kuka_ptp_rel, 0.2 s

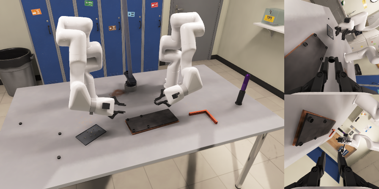R joints 15 9 -25 145 76 81 -101, 415 -174 138, 3 95 -31, -59 27 76, 31. L joints 27 9 -18 143 90 73 -93, 415 61 143, -2 -95 -32, -55 -25 80, 16. Camera 1318 -363 816, -80 28 -54, 32 95 2

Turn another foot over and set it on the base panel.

R: PTP_REL {A1 -1.66, A2 -4.22, A3 -2.59, A4 1.26, A5 -8.22, A6 -5.86, A7 2.15}
R: GRIP(29.4)
L: PTP_REL {A1 1.47, A2 -3.70, A3 0.35, A4 0.80, A5 -6.11, A6 -7.38, A7 5.92}
L: GRIP(9.8)
